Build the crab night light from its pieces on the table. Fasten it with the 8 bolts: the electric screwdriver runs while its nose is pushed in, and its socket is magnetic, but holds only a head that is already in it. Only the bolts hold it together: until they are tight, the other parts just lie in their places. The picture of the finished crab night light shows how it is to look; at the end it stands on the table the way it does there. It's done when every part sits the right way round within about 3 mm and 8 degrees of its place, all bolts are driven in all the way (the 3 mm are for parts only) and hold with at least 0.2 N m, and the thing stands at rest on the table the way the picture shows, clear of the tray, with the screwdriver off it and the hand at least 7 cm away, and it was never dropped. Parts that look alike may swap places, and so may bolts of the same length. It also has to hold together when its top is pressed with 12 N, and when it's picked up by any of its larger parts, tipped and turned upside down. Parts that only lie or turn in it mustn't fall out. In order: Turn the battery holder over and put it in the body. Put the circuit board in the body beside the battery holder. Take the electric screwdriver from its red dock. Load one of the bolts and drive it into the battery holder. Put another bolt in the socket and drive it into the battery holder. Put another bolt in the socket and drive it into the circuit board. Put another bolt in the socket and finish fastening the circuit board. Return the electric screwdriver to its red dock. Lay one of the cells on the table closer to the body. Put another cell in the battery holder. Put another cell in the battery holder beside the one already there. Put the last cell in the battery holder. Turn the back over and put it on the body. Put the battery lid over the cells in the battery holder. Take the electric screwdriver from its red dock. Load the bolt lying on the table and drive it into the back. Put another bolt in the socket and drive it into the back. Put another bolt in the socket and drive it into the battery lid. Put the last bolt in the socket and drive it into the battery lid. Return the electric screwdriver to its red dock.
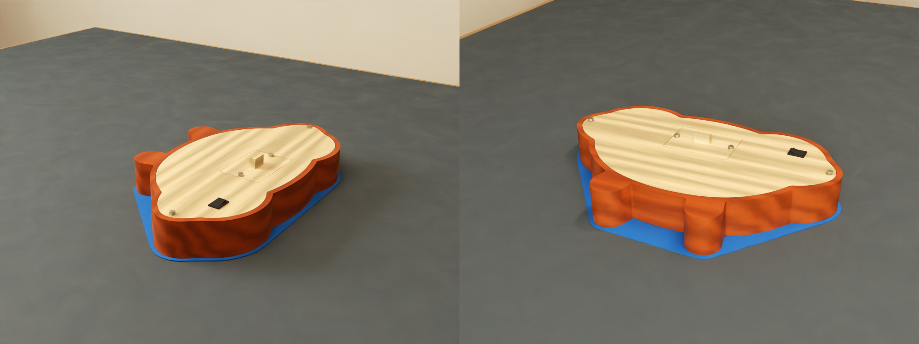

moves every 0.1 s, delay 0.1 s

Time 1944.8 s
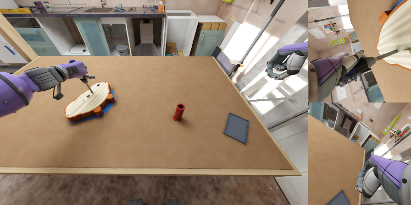C550 R599554327500600500518500598000t517540606i519551607m506543571r490541563e625526236 L398579375447538576417497444000t564403579i521470574m505472561r489473553e381540257 E500550

hold
hold
hold
L500505499
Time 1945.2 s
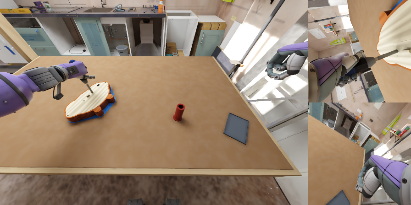C550 R599554327500600500518500598000t517540606i519551607m506543571r490541563e625526236 L398579375447538576417497444000t564403579i521470574m505472561r489473553e381540257 E500550

hold
hold
L500506500
hold
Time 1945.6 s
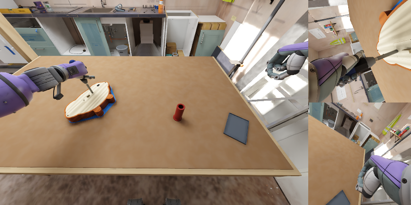C550 R599554327500600500518500598000t517540606i519551607m506543571r490541563e625526236 L398579374447538576417497444000t564403579i521470574m505472561r489473553e381540257 E500550

hold
hold
hold
hold
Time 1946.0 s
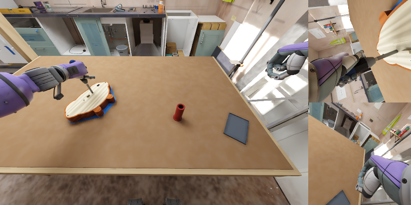C550 R599554327500600500518500598000t517540606i519551607m506543571r490541563e625526236 L398579375447538576417497444000t564403579i521471574m505473561r489473553e381540257 E500550

hold
hold
hold
hold
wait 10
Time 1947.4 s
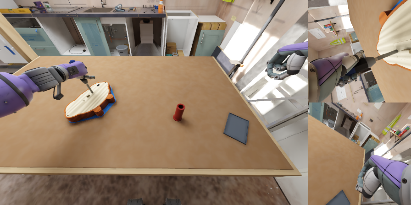C550 R599554327500600500518500598000t517540606i519551607m506543571r490541563e625526236 L398579375447538576417497444000t564403579i521471574m505473561r489473553e381540257 E500550

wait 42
L500504499
L500498499
L500492499
L500487500
L500478500
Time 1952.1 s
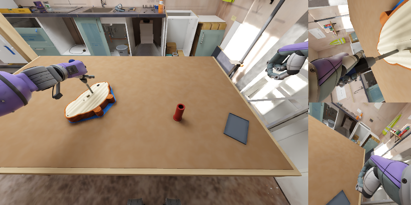C550 R599555327500600500518500598000t517540606i519551607m506543571r490541563e625526236 L398578374447538576417496444000t564403579i521470574m505472561r489473553e380540256 E500550

L501472498
L504468499
L512472497499501500500
L522480494499503500500
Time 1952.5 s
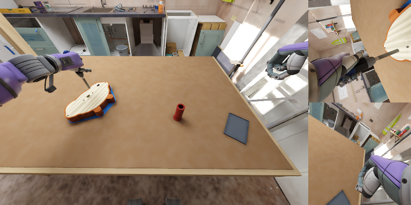C550 R599554327500600500518500598000t517540606i519551607m506543571r490541563e625526236 L399566374447537576417497444000t564404579i521470574m505472561r489473554e380534256 E500550

L534489491500504500500
L543494489500505499500
L547496489499505499500
L547496488499505500500
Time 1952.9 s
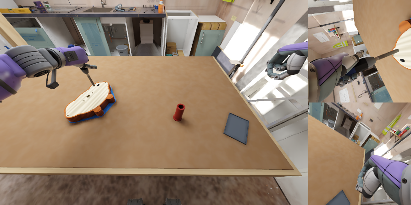C550 R599554327500600500518500598000t517540606i519551607m506543571r490541563e625526236 L413561371452537579414497449000t564404579i521470574m505472561r489473554e380533256 E500550

L546497487500505500500
L544497487500505500500e505501512
L545497488499505500500
L546497488499505500500
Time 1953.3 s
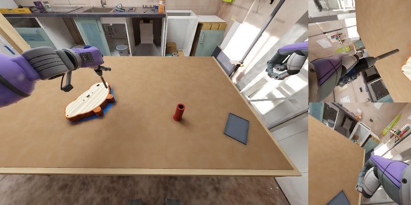C550 R599554327500600500518500598000t517540606i519551607m506543571r490541563e625527236 L432559366458537583410496456000t564404579i521470574m505472561r489473554e382535260 E500550

L546496488500506499500
L544498489499506499500
L545498488499505500500
L546498487500505500500e518502522
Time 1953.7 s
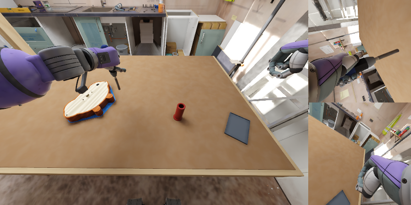C550 R599553327500600500518500598000t517540606i519551607m506543571r490541563e625526236 L452557360465538586407496463000t564404579i521470574m505472561r489473554e386535268 E500550

L545498487500505500500
L545497487499505500500
L545497487499505500500
L546494487500506499500e525500524
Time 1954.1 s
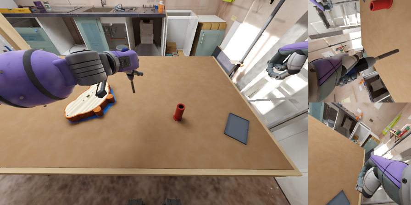C550 R599554327500600500518500598000t517540606i519551607m506543571r490541563e625526236 L472557355471538588405496470000t564404579i521470574m505472561r489473554e395537278 E500550

L546496486500506500500
L544496487499505500500
L545496487499505500500
L544496488500505500500e533498520
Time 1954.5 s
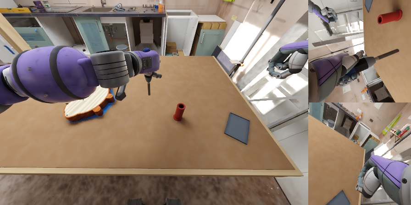C550 R599553327500600500518500598000t517540606i519551607m506543571r490541563e625526236 L490555350477537590403496477000t564404579i521470574m505472561r489473554e407537288 E500550

L545497488500506500500
L545497487499506499500
L543497488499505499500
L542497489499505500500e535497512
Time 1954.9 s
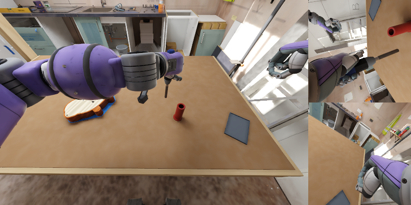C550 R599553327500600500518500598000t517540606i519551607m506543571r490541563e625526236 L512553344485538591401496486000t564404579i521470574m505472561r489473554e422538296 E500550

L535499490500504500500
L526502491500503500500
L515508495499502500500
L507512499
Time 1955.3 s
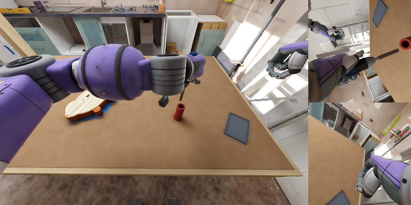C550 R599554327500600500518500598000t517540606i519551607m506543571r490541563e625526236 L528554340490538592400496491000t564404579i521470574m505472561r489473554e435538300 E500550

L503515499
L501513499
L500507499
hold
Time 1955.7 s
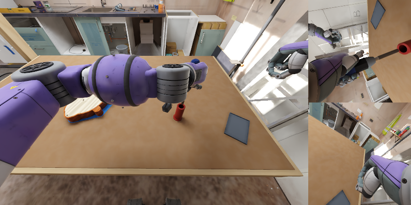C550 R599553327500600500517500598000t517540606i519551607m506543571r490541563e625526236 L530559340491538592400496492000t564404579i521470574m505472561r489473554e436542300 E500550

hold
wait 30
L500502500
L500508500
L500514500
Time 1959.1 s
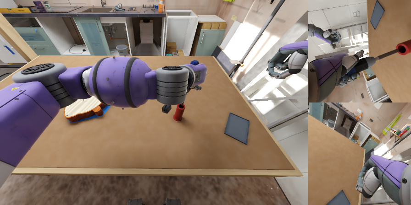C550 R599553327500600500518500598000t517540606i519551607m506543571r490541563e625526236 L530560340491538592400496492000t564404579i521470574m505472561r489473554e436542300 E500550

L500520500499500501500e500508498
L500522500
L500523499
L500523498
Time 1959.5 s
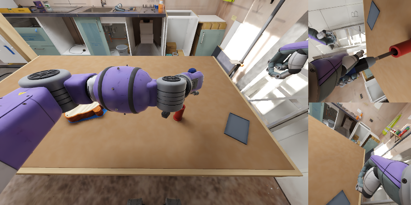C550 R599554327500600500518500598000t517540606i519551607m506543571r490541563e625526236 L530568340491538592400495492000t564404579i521470574m505472561r489473554e436547299 E500550

L500521499
L500521499
L500521500e499511496
L499519500
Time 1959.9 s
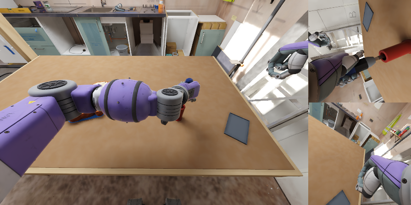C550 R599554327500600500518500598000t517540606i519551607m506543571r490541563e625526236 L530578340491538592400495492000t564404579i521470574m505472561r489473554e436553297 E500550

L500514500
L500510499
L500508499
L500506500
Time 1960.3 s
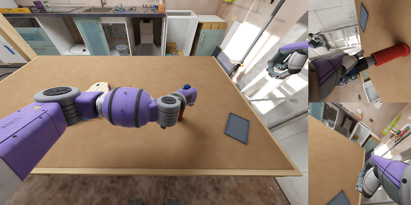C550 R599554327500600500518500598000t517540606i519551607m506543571r490541563e625526236 L530584340491538592400495492000t564404579i521470574m505472561r489473554e436557295 E500550

hold
hold
L500500499
hold
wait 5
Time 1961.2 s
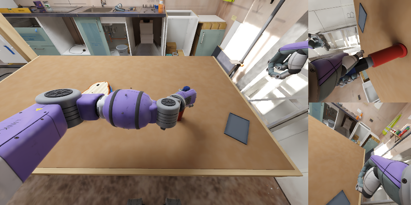C550 R599554327500600500518500598000t517540606i519551607m506543571r490541563e625526236 L530587340491538592400495492000t564404579i521470574m505472561r489473554e436558295 E500550

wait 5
L500500499501500500500i500499495m500497496r500498498
Li500490510m500492517r500494517
Li501468526m500474539r500479539
L501500500i502454528m500447546r498455546
Li502457519m500447532r496454533
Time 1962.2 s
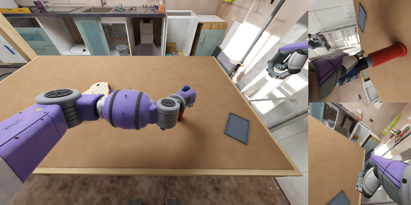C550 R599554327500600500517500598000t517540606i519551607m506543571r490541563e625526236 L529586340491537592400495492000t565404580i521462586m505466578r491468571e436558295 E500550

Li501476507m500466513r496469515
Li501491501r501487505
L499500500r500495502
hold
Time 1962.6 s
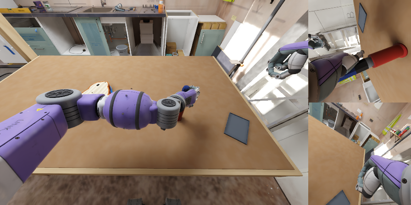C550 R599554327500600500517500598000t517540606i519551607m506543571r490541563e625526236 L530586340491538592400495492000t565404580i523420605m505416611r486424605e436558295 E500550

hold
hold
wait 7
L501499499t500500499
L502498494e502497502
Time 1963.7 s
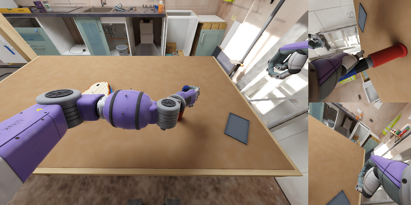C550 R599554327500600500518500598000t517540606i519551607m506543571r490541563e625526236 L530587340491538592400495492000t565404580i523419605m505416611r486421606e436558295 E500550

L503495489
L503493484
L503492481t500500501
L503490477
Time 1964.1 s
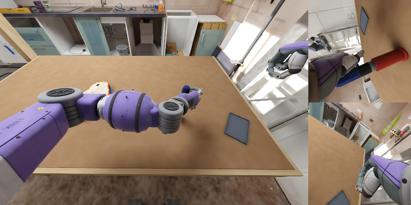C550 R599554327500600500518500598000t517540606i519551607m506543571r490541563e625526236 L531584334491538592400495492000t564404579i523419605m505416611r486421606e437558295 E500550

L503489475
L504489474e509499502
L503491477
L502493482
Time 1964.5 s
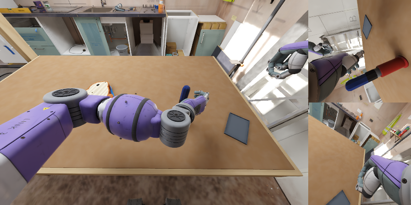C550 R599553327500600500518500598000t517540606i519551607m506543571r490541563e625526236 L533580324491538592400495492000t564404580i523419605m505416611r486421606e440558296 E500550

L501495488
L500498495
hold
L500500500
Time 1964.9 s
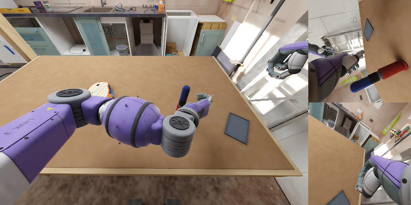C550 R599554327500600500517500598000t517540606i519551607m506543571r490541563e625526236 L533578319491538592400495492000t564404580i523419605m505416611r486421606e442559296 E500550

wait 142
Rt500496501i500504500r500500501
Rt499490500i498515501m500500502r500500502
Rt499484499i497521500r500500503
Rt499483500i497519500m500500502
